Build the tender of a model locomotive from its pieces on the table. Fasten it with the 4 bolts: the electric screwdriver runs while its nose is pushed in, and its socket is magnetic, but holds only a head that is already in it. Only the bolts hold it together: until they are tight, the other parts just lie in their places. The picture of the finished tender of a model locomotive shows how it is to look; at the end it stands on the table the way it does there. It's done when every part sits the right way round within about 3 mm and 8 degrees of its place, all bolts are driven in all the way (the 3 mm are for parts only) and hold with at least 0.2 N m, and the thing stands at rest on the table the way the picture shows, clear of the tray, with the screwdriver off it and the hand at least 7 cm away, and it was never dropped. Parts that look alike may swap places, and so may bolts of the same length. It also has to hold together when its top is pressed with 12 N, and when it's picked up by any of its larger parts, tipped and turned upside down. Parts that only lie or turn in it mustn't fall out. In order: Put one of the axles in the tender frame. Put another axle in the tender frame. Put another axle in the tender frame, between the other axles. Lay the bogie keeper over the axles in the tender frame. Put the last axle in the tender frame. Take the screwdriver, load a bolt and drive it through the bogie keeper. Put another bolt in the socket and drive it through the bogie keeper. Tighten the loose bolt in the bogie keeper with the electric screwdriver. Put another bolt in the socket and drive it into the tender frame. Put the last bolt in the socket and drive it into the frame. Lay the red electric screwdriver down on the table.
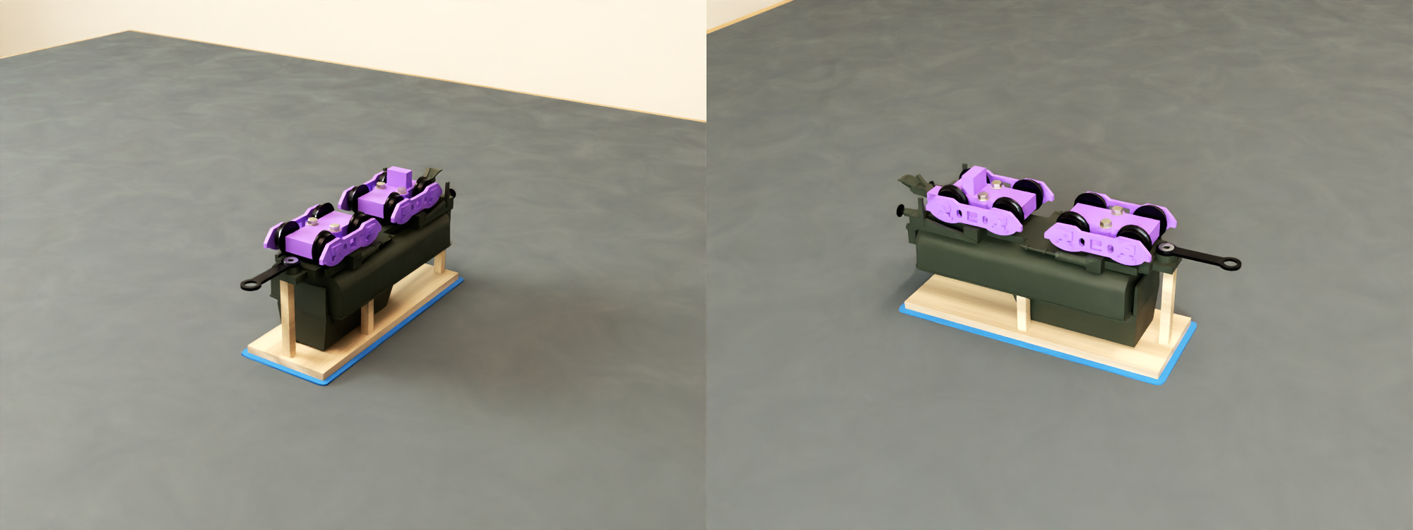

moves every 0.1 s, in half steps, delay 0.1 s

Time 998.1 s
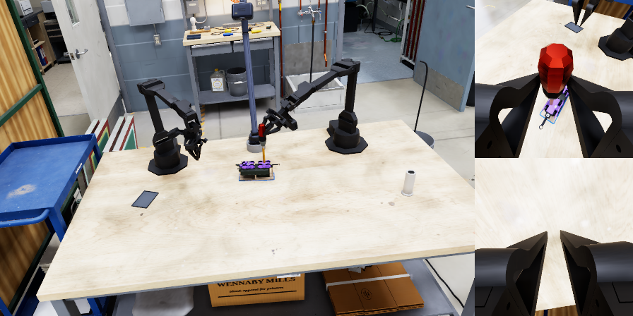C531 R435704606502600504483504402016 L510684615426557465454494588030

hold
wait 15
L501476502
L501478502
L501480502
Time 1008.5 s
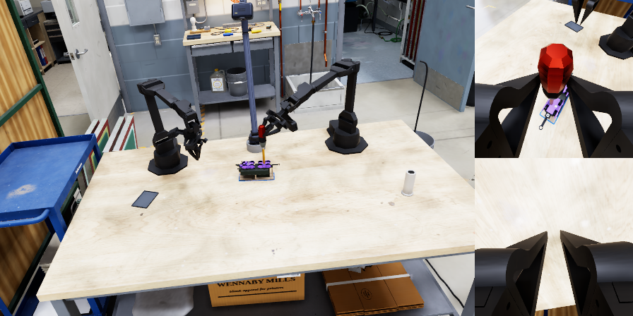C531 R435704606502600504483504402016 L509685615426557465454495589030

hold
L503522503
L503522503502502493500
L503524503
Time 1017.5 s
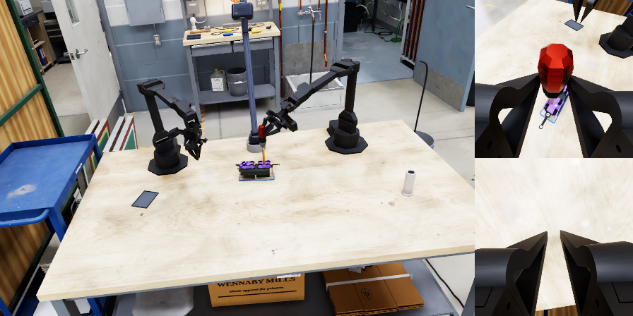C531 R435704606502600504483504402016 L509686615426558465454495589030

L505428496497500505500
L514448492504500491500
L532478487509502474500
L551514481518504453500
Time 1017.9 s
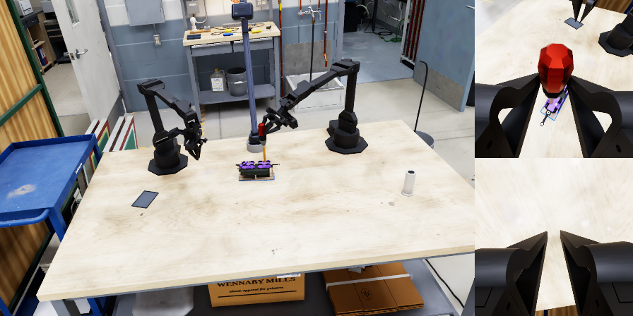C531 R435704606502600504483504402016 L510683615429562467455495589030

L570550476524502439500
L590574473530500429500
L603580475531498427500
L610582477532496429500
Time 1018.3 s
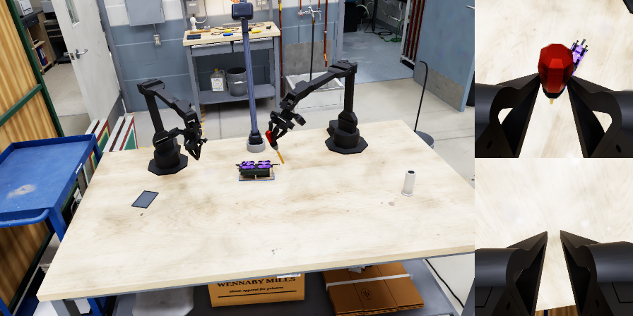C531 R435704606502600504483504402016 L521693613454586480455497589030

L612580483532494431500
L613580487531492433500
L614578493533492433500
L620578497535490432500
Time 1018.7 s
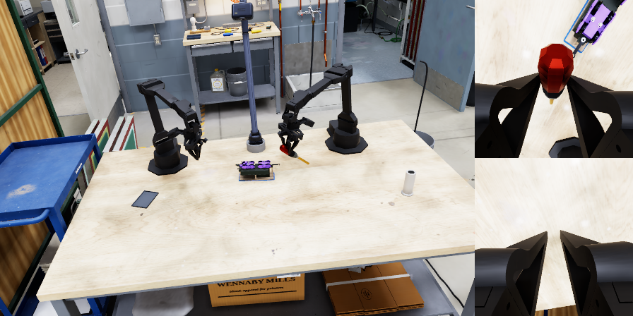C531 R435704606502600504483504402016 L539708611491600497452498588030

L621578501535490434500
L621574503536490436500
L614572507533490441500
L607570511532492445500
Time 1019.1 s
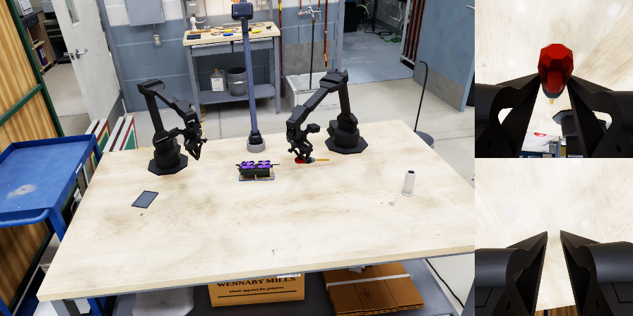C531 R435704606502600504483504402016 L557721612526595517448499585030

L587562513525494456500
L565554509518496468500
L541540505511496480500
L523528502
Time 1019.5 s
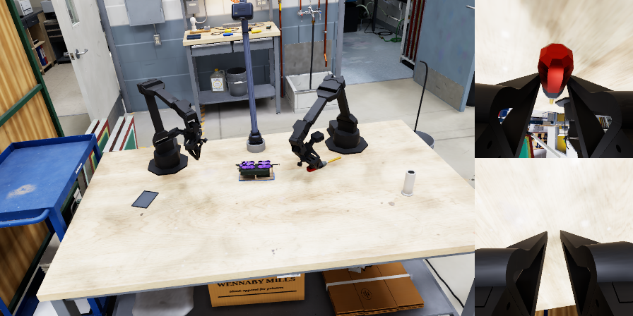C531 R435704606502600504482504402016 L571733614547583531445499584030

L513516501
hold
hold
hold
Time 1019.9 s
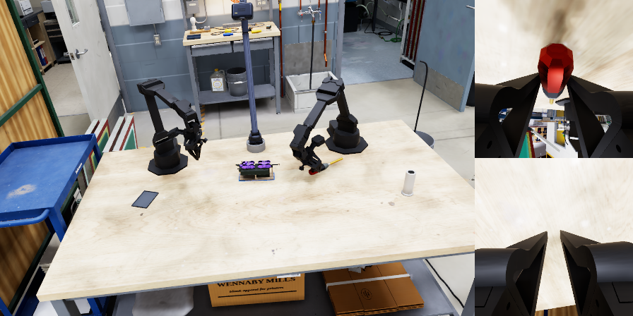C531 R435704606502600504482504402016 L572735614548581533445499583030

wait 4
L503496497
hold
hold
hold
L503500497
L503504497
L503508497
L504510499
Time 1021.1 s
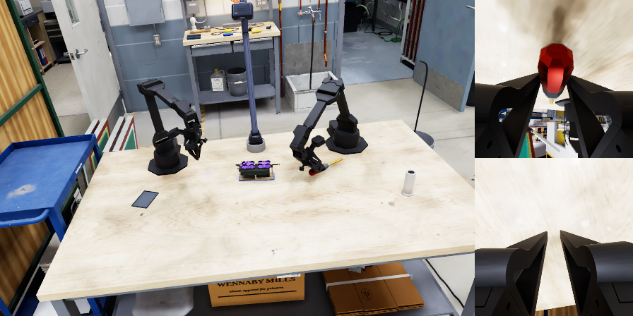C531 R435704606502600504482504402016 L572736614548581533445499583030

L502512499
L502512499
L502512499
L501510498
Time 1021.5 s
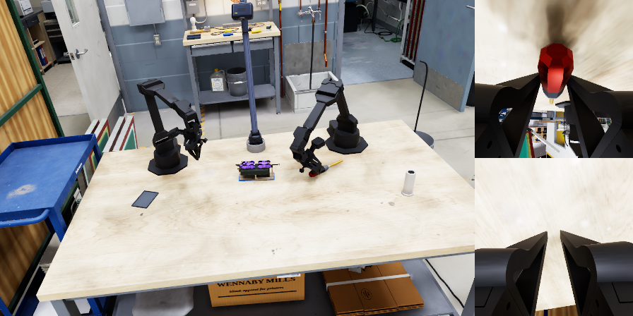C531 R435704606502600504482504402016 L572738614548581533444499583030

hold
hold
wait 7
L500496500
L500494500498500501520
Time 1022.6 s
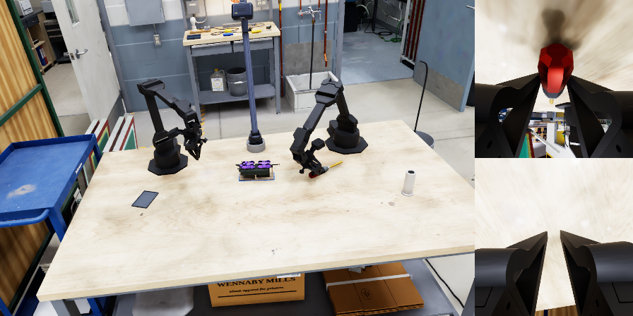C531 R435704606502600504482504402016 L572740614548581533445499583030

hold
L500492500
hold
hold
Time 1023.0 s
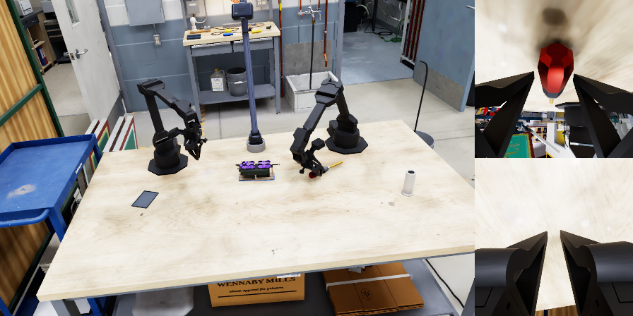C531 R435704606502600504482504402016 L572740615548581533444499583050

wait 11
L497482497497500503500
L494468493493500506500
L493450491
L493430490
L493408490
L493392490
L495386491492502508500
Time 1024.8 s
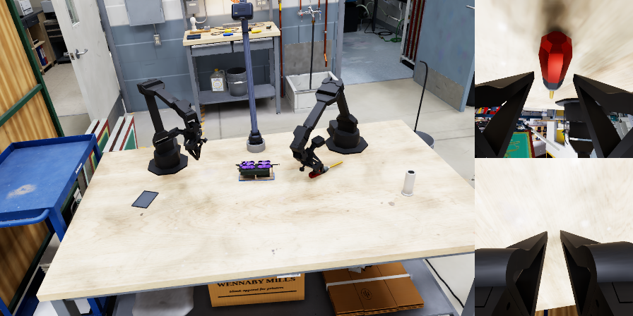C531 R435704606502600504482504402016 L572734615549581534444499583050

L496388493
L496402493
L496420495
L496444495493500506500
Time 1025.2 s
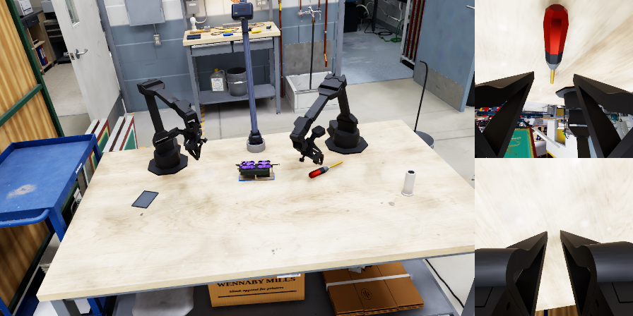C531 R435704606502600504482504402016 L572723615548581533445498584050

L496464495495500504500
L496476495
hold
hold
